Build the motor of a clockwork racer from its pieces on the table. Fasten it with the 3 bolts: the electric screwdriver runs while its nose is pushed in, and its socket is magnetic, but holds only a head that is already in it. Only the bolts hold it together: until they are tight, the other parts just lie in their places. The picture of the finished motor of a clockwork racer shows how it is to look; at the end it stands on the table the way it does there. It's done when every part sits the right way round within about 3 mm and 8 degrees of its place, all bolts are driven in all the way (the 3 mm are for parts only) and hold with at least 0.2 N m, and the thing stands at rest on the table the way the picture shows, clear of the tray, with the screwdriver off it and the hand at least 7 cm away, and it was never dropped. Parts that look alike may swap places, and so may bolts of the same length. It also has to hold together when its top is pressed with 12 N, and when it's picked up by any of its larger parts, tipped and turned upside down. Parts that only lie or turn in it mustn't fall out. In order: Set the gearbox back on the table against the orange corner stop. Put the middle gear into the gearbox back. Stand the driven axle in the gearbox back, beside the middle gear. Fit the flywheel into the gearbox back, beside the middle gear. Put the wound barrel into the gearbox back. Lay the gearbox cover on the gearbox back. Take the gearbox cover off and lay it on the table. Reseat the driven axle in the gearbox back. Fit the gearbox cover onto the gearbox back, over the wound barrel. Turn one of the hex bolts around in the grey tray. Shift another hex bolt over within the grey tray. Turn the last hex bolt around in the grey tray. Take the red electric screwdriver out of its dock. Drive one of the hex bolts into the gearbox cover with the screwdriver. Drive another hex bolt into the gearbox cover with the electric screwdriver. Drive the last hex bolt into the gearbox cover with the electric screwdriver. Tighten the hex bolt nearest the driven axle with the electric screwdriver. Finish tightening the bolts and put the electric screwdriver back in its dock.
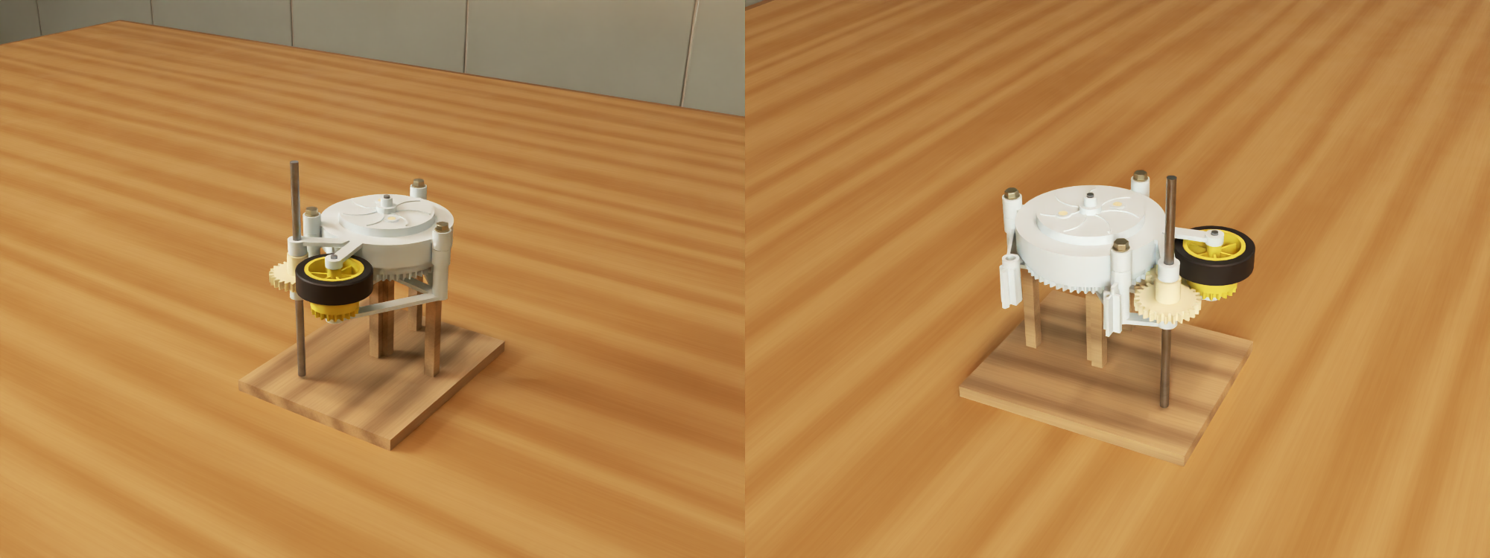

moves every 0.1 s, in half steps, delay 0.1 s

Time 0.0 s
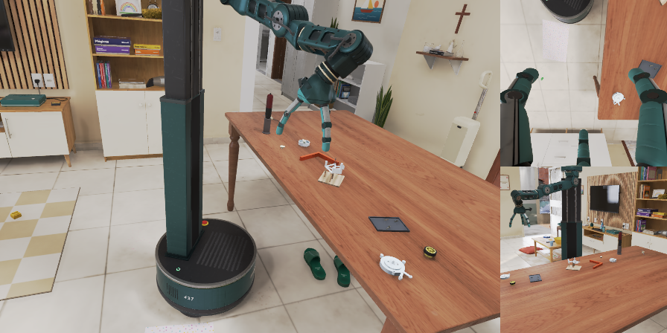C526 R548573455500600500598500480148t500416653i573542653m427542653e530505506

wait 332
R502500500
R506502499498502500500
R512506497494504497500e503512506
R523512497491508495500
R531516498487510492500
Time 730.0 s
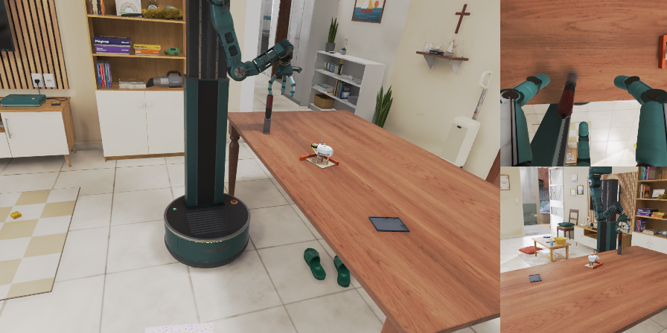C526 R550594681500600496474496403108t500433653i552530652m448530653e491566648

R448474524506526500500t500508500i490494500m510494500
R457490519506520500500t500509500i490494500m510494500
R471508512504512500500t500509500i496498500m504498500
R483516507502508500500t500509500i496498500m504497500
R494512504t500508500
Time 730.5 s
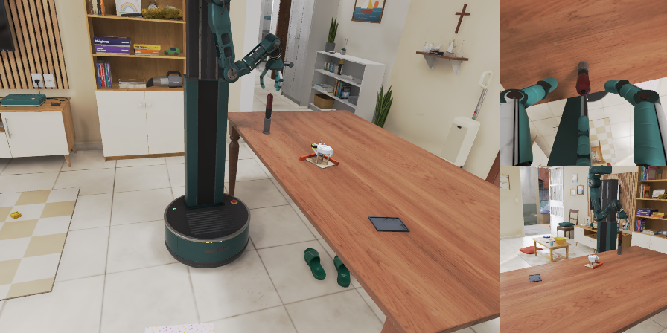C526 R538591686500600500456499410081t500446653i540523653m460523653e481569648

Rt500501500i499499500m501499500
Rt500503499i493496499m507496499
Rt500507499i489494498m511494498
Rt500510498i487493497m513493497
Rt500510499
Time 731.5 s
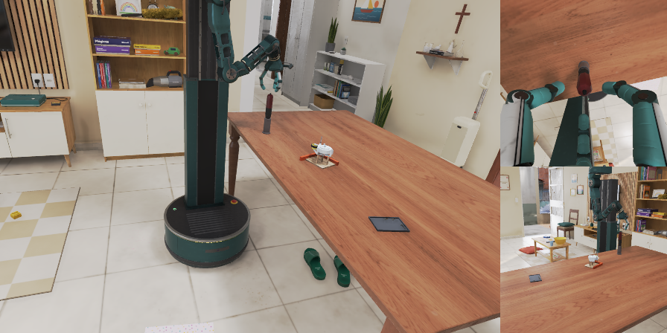C526 R538592686500600500455499410069t500457652i537521652m463521652e479569647

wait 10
R498502500t500503500i498499500m502499500
R496518498i496498500m504497500
R496538498t500515497i482489495m519489495
R498558500t500528490i467481485m534481485
R498572500t500533487i462478479m538478479
R500578500t500490503i512507504m488507504
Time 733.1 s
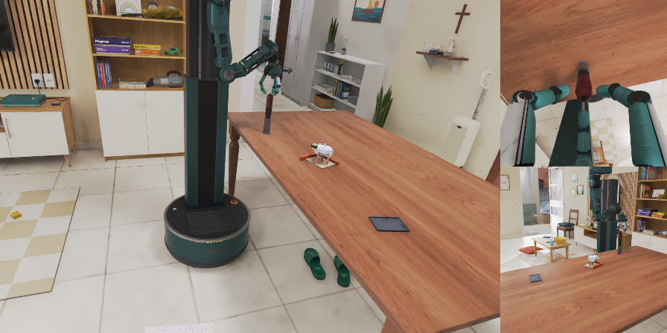C526 R537599686499600499455499410035t500471649i521512648m479512648e475570646

R496594496500500502500t500479508i519511509m480511509
R506498502500500500500t500482508i517510510m483510510
Rt500496503i506503504m494503504
Rt500504500i497498500m503498500
Rt500505499i495497499
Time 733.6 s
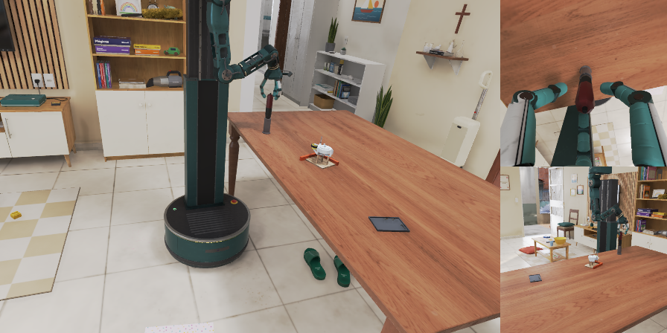C526 R539602687502600501455502410061t500462654i534520654m466520654e474570645

R494496498500500500500m504498499
R498496500m502499499
hold
hold
hold
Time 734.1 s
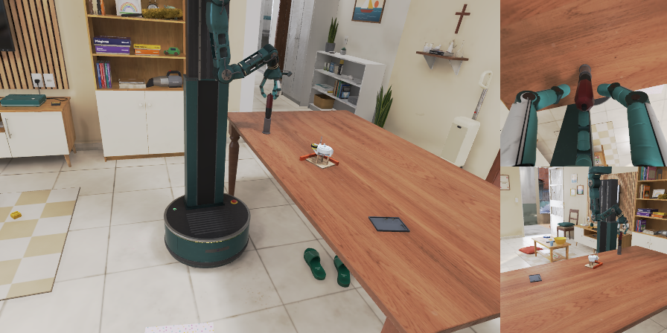C526 R538602687502600501455501410050t500467653i529517653m472516653e474570645

hold
hold
hold
hold
hold
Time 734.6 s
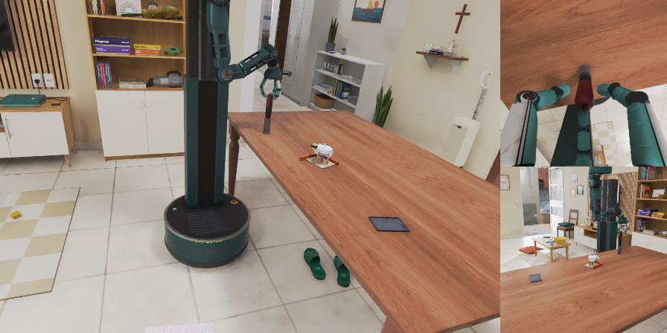C526 R538602687502600501455501410050t500467653i529517653m472516652e474570645

hold
hold
hold
hold
hold
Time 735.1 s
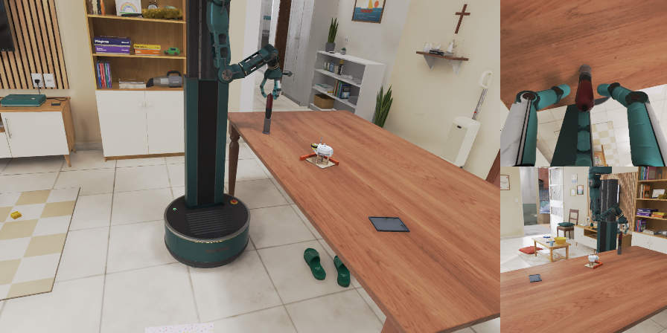C526 R538602687501600501455501410050t500467653i529517653m472516652e474570645

hold
hold
hold
hold
hold
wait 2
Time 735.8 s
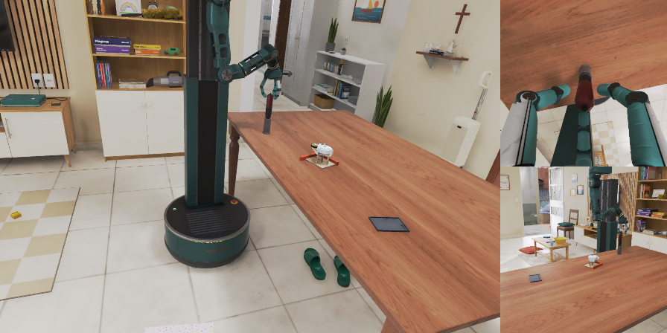C526 R538602687501600501455501410050t500467653i529517653m472516652e474570645

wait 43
R496500498500500502500t500494500i505503500m495503500
R490496497498500504500t500491500i508504500m492505500
R490496497
hold
R498510500
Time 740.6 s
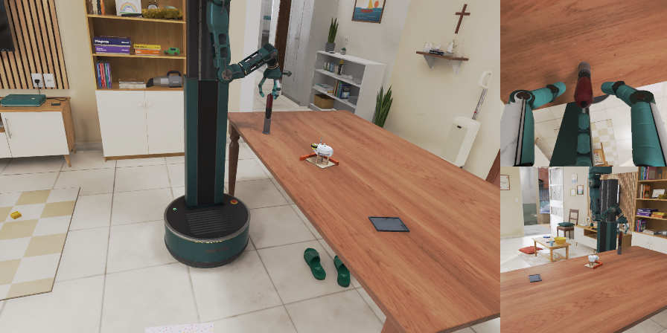C526 R537602686500600500455500411066t500458653i536521653m465520652e474570645

R500526500
R500536500
R500540498
R500540498
R500540498
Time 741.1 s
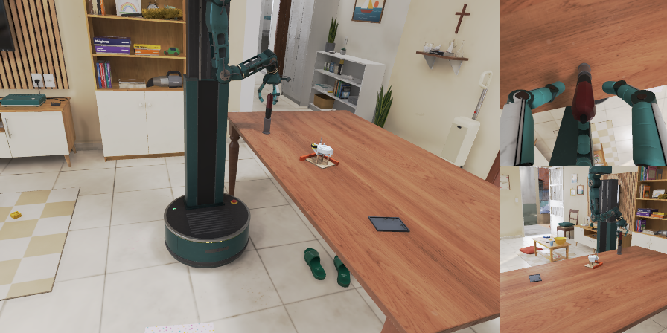C526 R537610686500600500455499410068t500458653i537521653m464521652e472570644

R500540500
R500540500
R500536498
R498528498
R498516500
